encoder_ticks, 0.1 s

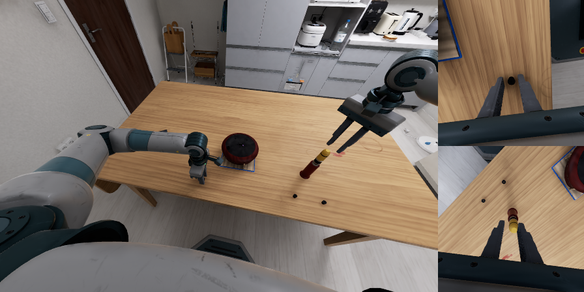R joints 94 59 -85 115 -85 96 -73, 534 -328 1029, 0 1 -100, 77 64 1, 28. L joints 58 40 -85 126 -119 92 -5, 430 156 781, 0 0 -100, -100 0 0, 31. Torso joints 714. Base. Camera 130 14 1433, 61 13 -78, 20 -98 0
3115,2719,1080,3360,1081,3142,1216,28,2710,2503,1080,3485,694,3090,1990,31,714,0,0,2048

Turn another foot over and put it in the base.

3115,2719,1080,3360,1081,3142,1216,28,2710,2503,1080,3485,695,3090,1990,8,714,0,0,2048
